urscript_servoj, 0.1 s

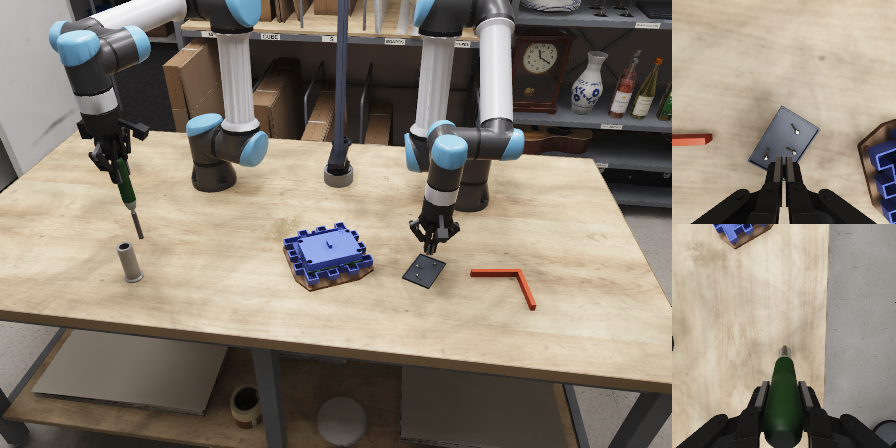R joints -18 -4 96 92 89 -107, 546 -427 331, 1 3 -100, 100 -2 1, 30. L joints -3 -5 134 129 88 4, 437 296 101, 0 -5 -100, 13 -99 5, 3. Camera 1449 198 917, -79 -11 -60, -14 99 0
servoj([-0.3061, -0.0622, 1.6723, 1.6043, 1.5475, -1.8606]) # right
rq_move(165) # right
servoj([-0.0574, -0.0875, 2.3366, 2.2532, 1.5294, 0.0689]) # left
rq_move(246) # left

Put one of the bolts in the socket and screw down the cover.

servoj([-0.2258, -0.0778, 1.6702, 1.5834, 1.5109, -1.7784]) # right
rq_move(224) # right
servoj([-0.1015, -0.1170, 2.3070, 2.1726, 1.4021, 0.2036]) # left
rq_move(254) # left
